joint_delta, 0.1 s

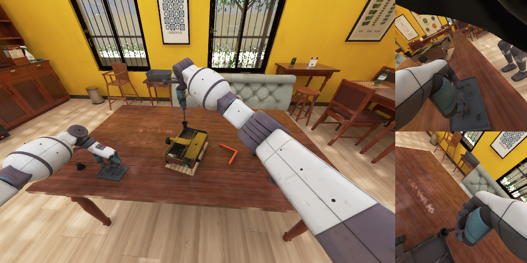R joints 102 2 -56 54 39 -79 25, 976 90 281, -3 -11 -99, 97 25 -6, 23, tips 21 31 152, 33 75 154, 9 74 154. L joints 71 54 -45 63 108 -92 -88, 682 486 29, -15 -9 -98, -3 100 -9, 1, tips 24 -43 134, 27 -74 136, 9 -54 93. Torso joints 452. Base. Head 0 38. Camera 217 0 661, 79 0 -62, 0 -100 0

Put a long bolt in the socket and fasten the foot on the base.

R505490499477504499491485t501519495i498486495m499492496 L500500500500500500499501t500500500i500500500m500500500 B500500500 E499501
